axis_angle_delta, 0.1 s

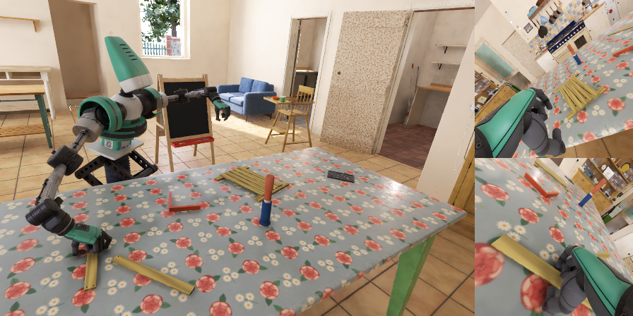R 399 -682 756, 0 0 -100, 79 62 0, 25, tips 16 19 106, 17 74 107, 7 43 74, -10 40 66, -21 39 59. L 548 239 1008, 22 -16 -96, -79 55 -27, 25, tips 16 -19 106, 17 -74 107, 6 -43 74, -10 -40 66, -21 -39 60. Base. Camera 1012 -1254 1424, -22 90 -38, 96 26 6

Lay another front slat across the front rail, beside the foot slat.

right position: 0.0 0.0 -0.3; gripper: 2.0; thumb: 0.0 0.4 0.0; index: 0.0 -0.4 0.1; middle: 0.0 0.0 0.0; ring: 0.0 0.0 -0.1; little: 0.0 0.0 -0.1
left position: 0.0 -0.1 0.0; gripper: 2.5; thumb: 0.0 0.0 0.0; index: 0.0 0.0 0.0; middle: 0.0 0.0 0.0; little: 0.0 0.0 -0.1
base: 0.0 0.0 0.0
